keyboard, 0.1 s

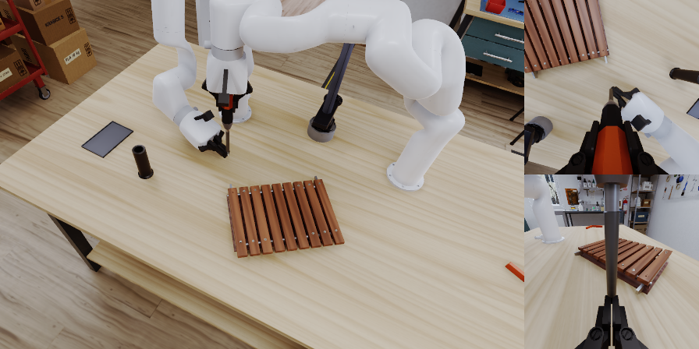R -67 809 742, 77 27 -58, -61 0 -80, 2. L -48 602 728, -1 100 0, -100 -1 2, 30. Camera 887, 6 78 62, 100 -8 0

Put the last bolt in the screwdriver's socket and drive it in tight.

R> x2 L> f2 x30
